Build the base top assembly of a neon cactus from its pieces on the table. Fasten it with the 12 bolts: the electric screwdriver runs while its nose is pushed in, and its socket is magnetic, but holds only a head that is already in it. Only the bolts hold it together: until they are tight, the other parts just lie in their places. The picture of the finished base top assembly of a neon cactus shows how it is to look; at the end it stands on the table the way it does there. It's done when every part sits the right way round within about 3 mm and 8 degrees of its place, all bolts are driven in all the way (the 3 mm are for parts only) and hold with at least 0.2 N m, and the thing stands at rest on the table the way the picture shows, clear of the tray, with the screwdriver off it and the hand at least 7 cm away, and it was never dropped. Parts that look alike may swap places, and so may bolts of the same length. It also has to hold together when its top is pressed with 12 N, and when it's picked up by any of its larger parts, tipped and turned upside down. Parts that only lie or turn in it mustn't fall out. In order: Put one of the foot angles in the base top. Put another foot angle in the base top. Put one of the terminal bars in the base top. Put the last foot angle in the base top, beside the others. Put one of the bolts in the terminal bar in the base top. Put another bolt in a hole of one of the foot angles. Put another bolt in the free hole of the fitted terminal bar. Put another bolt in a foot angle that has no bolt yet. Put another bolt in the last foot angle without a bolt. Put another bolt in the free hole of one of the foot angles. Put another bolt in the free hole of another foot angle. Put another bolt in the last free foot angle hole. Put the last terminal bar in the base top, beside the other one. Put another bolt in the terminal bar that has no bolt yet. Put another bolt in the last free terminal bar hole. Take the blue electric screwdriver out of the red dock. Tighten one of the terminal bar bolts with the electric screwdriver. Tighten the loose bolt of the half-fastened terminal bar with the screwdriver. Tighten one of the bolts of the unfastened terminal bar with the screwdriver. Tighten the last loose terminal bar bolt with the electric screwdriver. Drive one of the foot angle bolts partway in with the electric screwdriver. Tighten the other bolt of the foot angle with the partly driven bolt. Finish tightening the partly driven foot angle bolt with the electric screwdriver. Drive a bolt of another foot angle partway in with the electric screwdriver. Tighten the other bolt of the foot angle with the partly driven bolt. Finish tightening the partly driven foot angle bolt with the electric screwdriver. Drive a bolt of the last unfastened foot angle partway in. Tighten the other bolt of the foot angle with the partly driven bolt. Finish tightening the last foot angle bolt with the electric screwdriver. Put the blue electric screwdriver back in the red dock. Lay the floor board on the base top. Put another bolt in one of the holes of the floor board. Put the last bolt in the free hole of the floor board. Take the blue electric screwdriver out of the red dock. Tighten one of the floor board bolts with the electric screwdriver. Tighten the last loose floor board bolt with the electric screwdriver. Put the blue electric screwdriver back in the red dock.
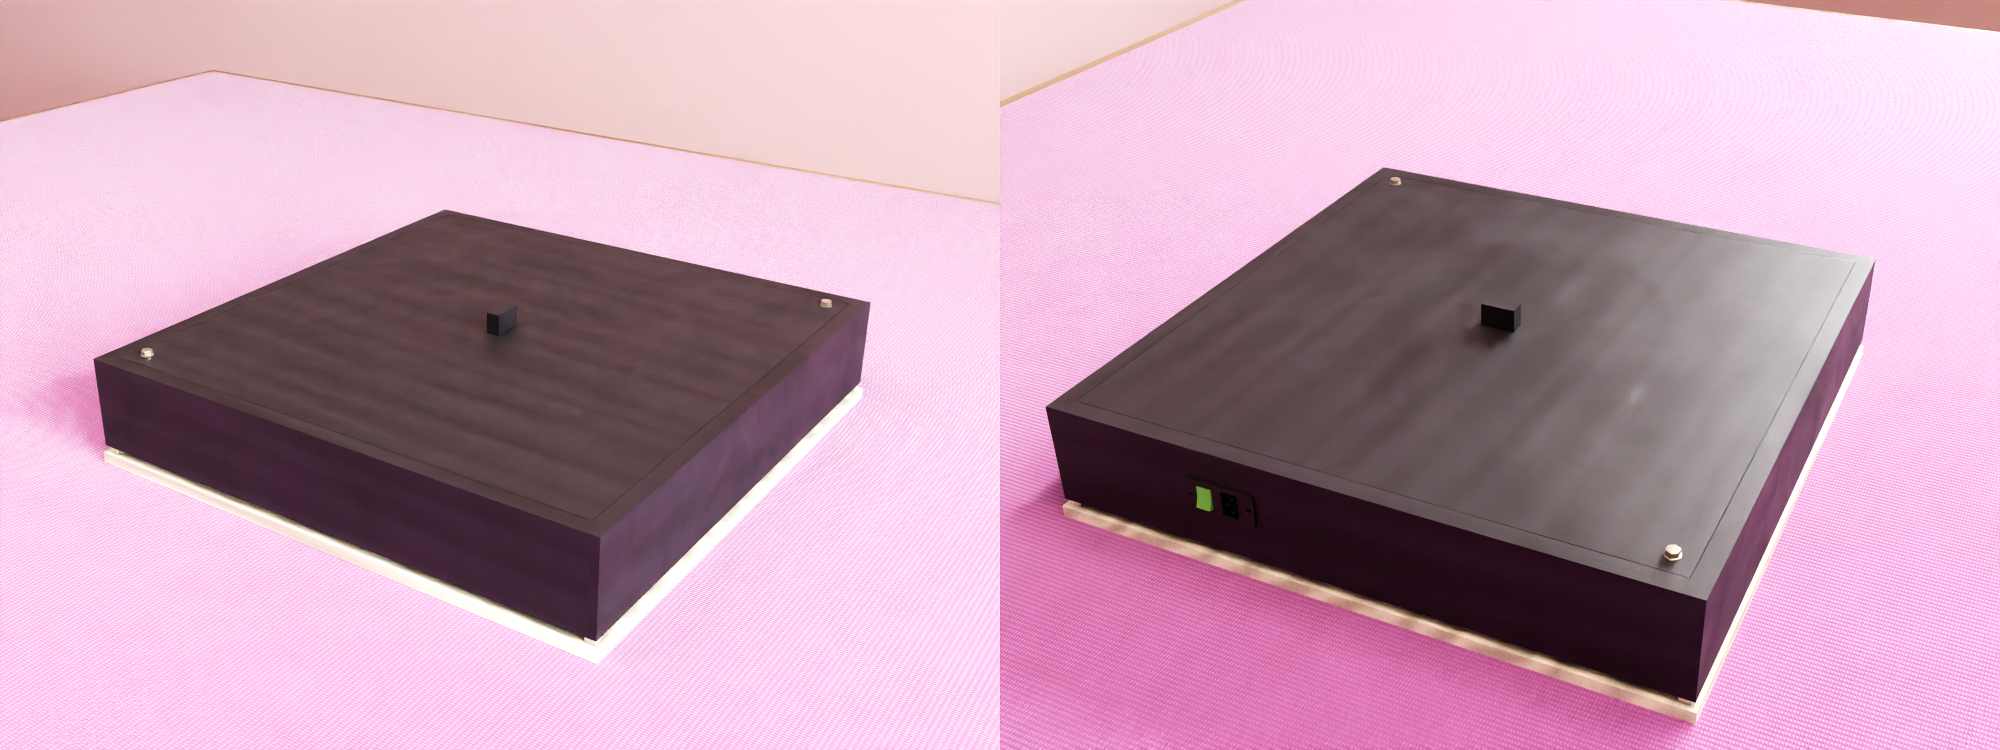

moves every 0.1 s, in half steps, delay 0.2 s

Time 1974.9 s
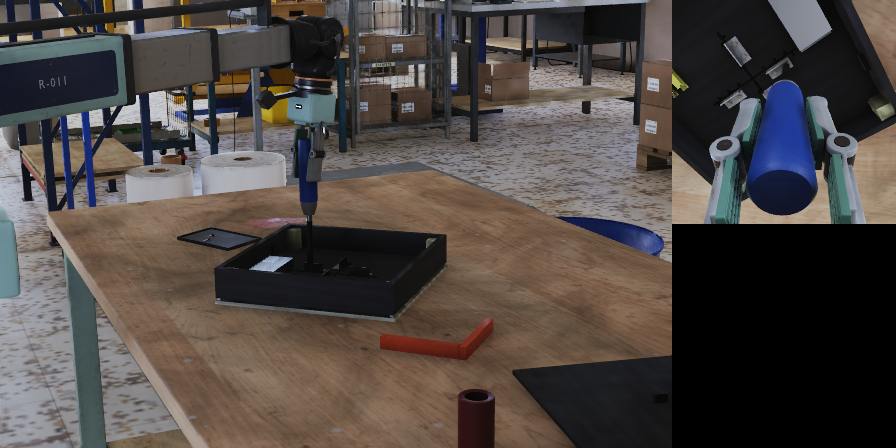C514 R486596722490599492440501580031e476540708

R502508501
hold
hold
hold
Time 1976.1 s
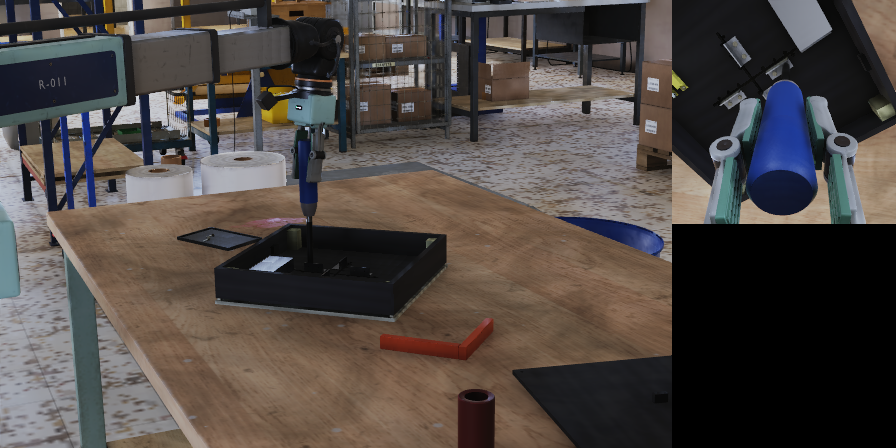C514 R486596722490599491440501580031e476540708

hold
hold
hold
hold
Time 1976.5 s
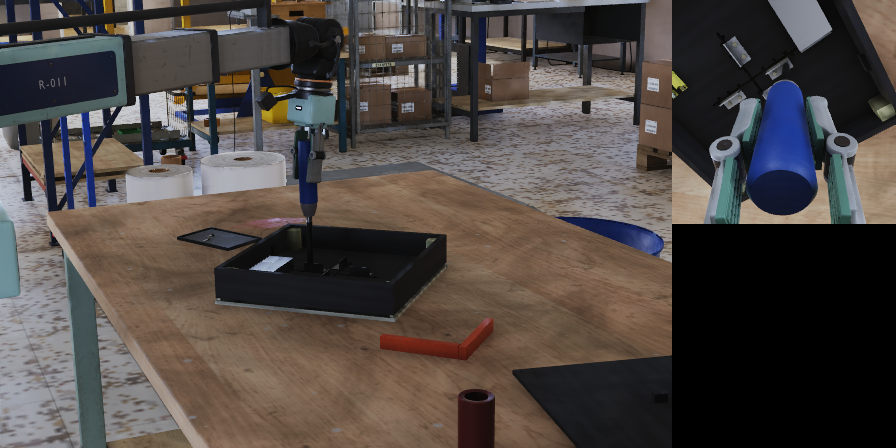C514 R486596722490599492440501580031e476540708

hold
hold
R502508501
hold
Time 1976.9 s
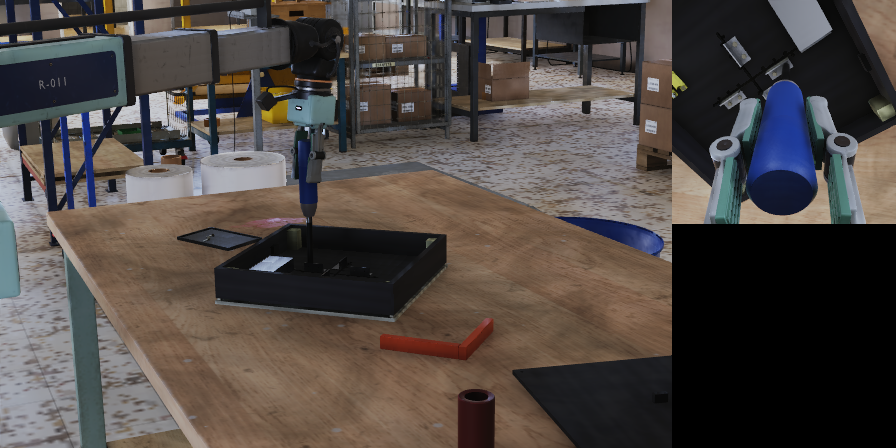C514 R486596722490599492440501580031e476540708

hold
hold
R500508500
hold
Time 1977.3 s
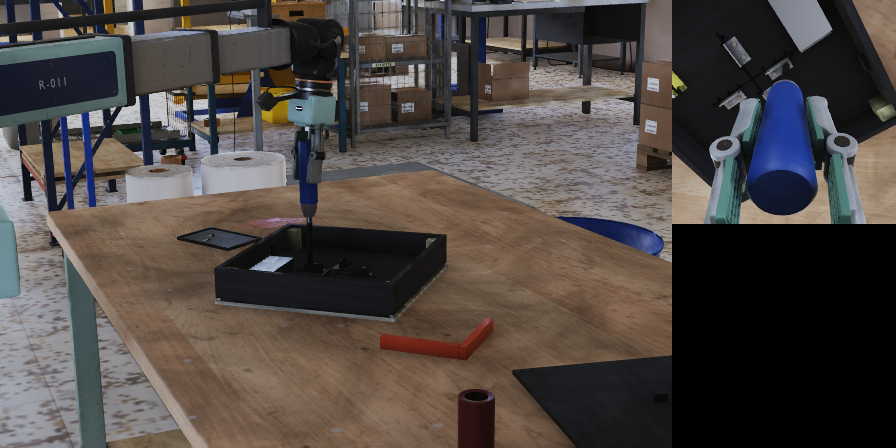C514 R486597722490599491440501580031e476540708

hold
R500508500
hold
hold
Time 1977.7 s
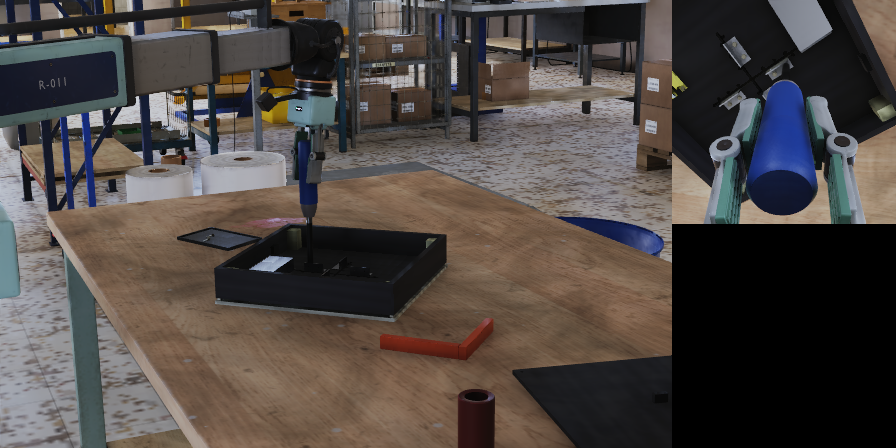C514 R486597722490599491440501580031e476541708

R502508501
hold
hold
hold
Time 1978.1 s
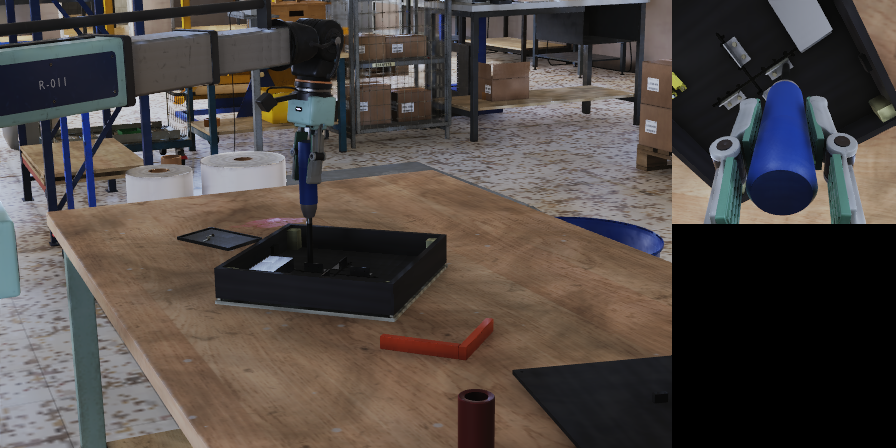C514 R486597722490599491440501580031e476541708

hold
hold
hold
hold
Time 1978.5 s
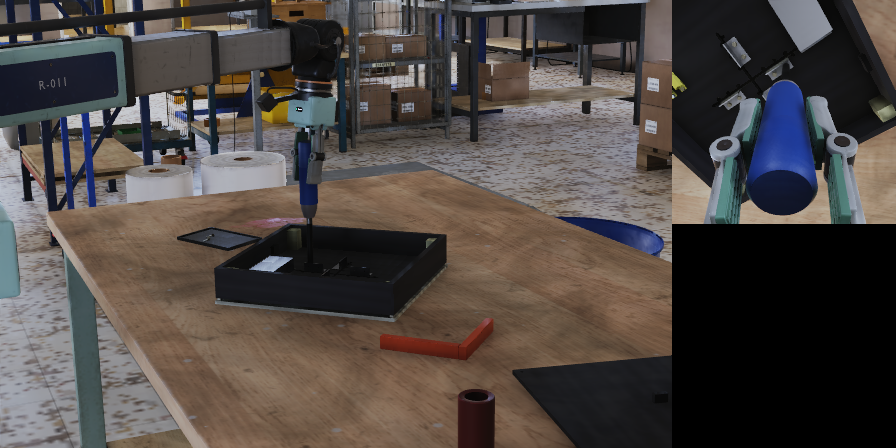C514 R486597722490599491440501580031e476541708

R501508498
hold
R500510500
hold
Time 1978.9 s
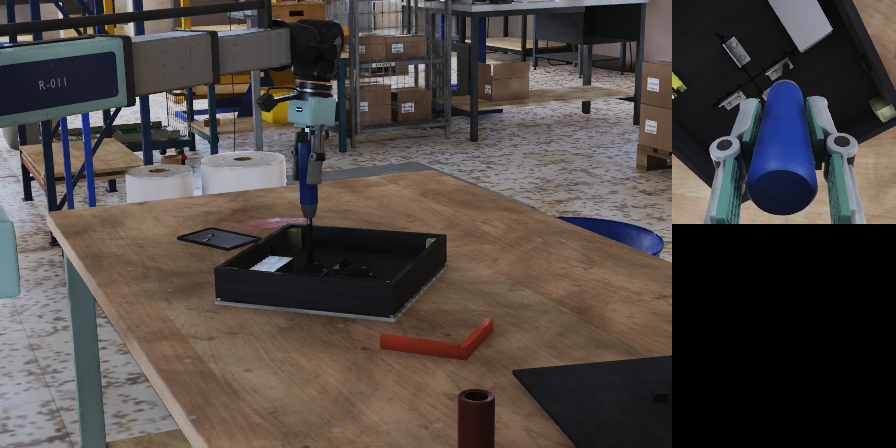C514 R486597722490599491440501580031e476541708

hold
hold
hold
R502510501
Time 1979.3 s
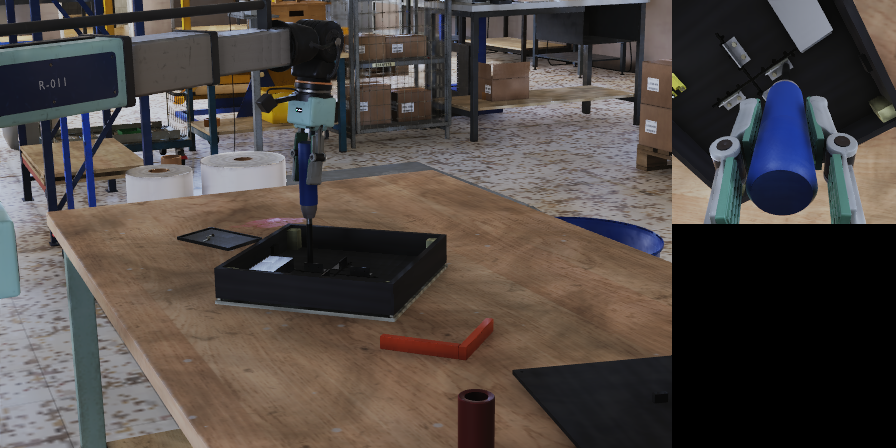C514 R486597722490599492440501580031e476541708

hold
hold
hold
hold
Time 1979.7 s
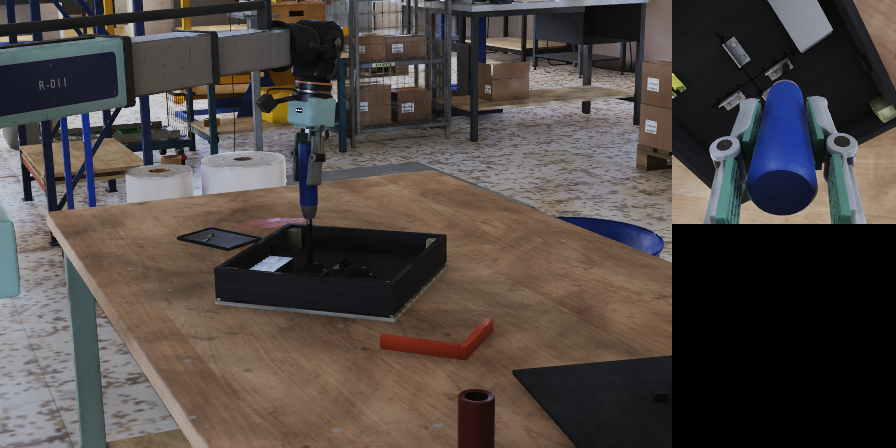C514 R486597722490599491440501580031e476541708

R501510498
hold
hold
hold
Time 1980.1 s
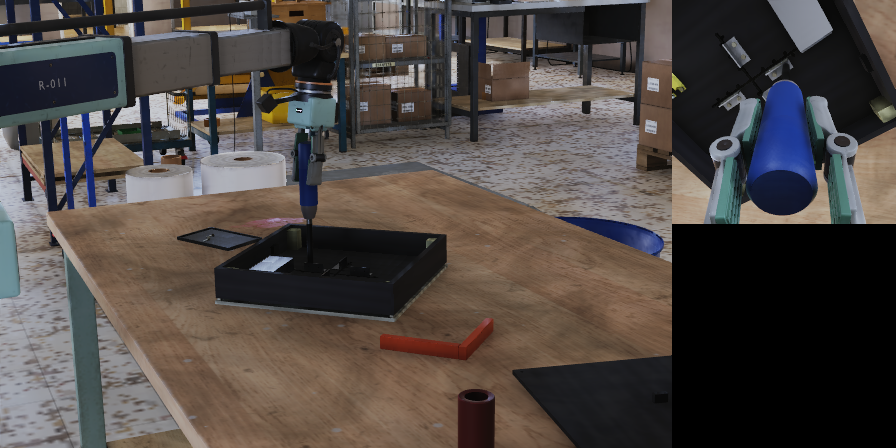C514 R486597722490599491440501580031e476541708

hold
hold
hold
hold
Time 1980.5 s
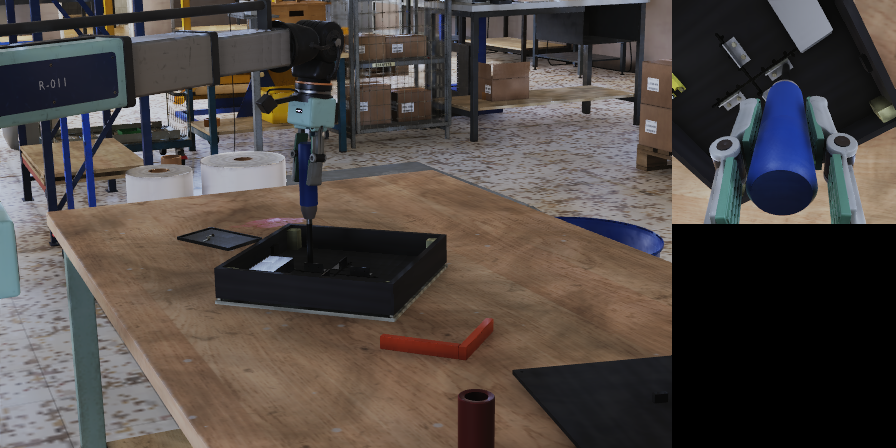C514 R486597722490599492440501580031e476541708

hold
hold
hold
R502508501
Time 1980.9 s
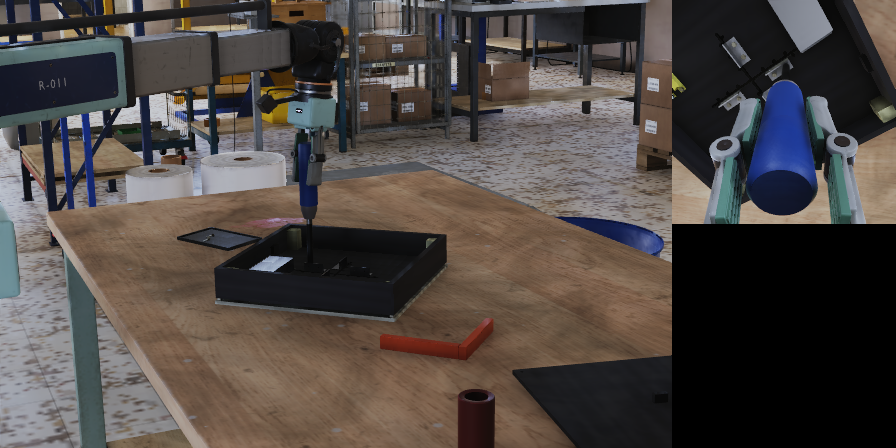C514 R486597722490599492440500580031e476541708

R502504501
R502498501
R502494501
R500490500
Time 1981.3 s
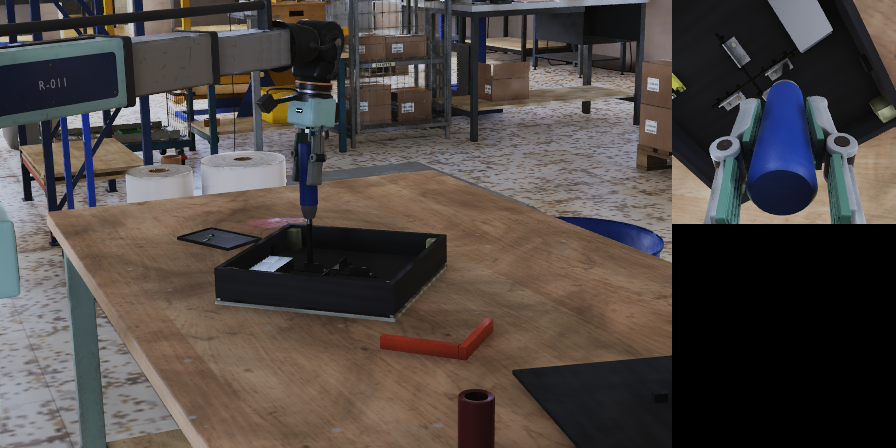C514 R486597722490599492440501580031e476541708

R500486500
R503482499
R509482496
R517488494
